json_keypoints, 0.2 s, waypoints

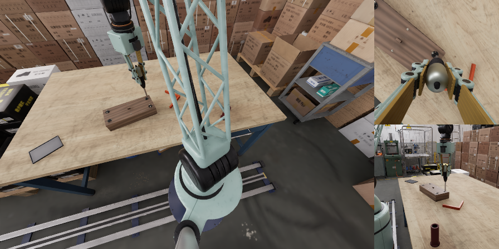R 575 -264 224, 2 -1 -100, 0 -100 1, 35. Base. Camera 17 148 668, 29 -49 -82, -86 -51 0
{"arm": {"points": [573.0, -263.4, 343.9, 574.8, -236.9, 223.7, 574.9, -291.8, 224.1]}, "base": [0.0, 0.0, 0.000]}

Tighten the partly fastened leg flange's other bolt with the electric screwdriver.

{"arm": {"points": [573.8, -264.9, 344.4, 575.7, -244.2, 224.2, 575.8, -287.4, 224.5]}, "base": [0.1, 0.0, 0.000]}
